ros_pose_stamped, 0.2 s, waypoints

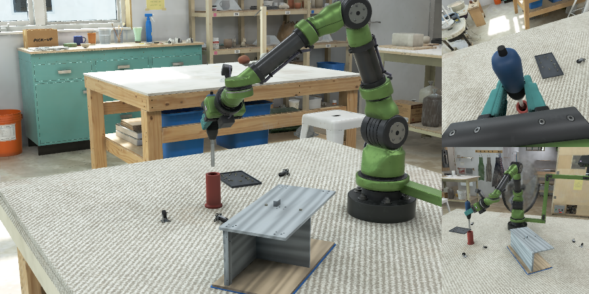R 341 -266 227, -12 -84 -53, -99 14 0, 33. Camera 1087 1149 540, -46 -85 -23, -88 48 -2
pose: {position: {x: 0.3410, y: -0.2657, z: 0.2275}, orientation: {x: 0.571, y: -0.662, z: 0.318, w: 0.366}}
gripper: {position: 0.0330}

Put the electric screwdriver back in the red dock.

pose: {position: {x: 0.3410, y: -0.2656, z: 0.2275}, orientation: {x: 0.572, y: -0.661, z: 0.319, w: 0.366}}
gripper: {position: 0.0000}
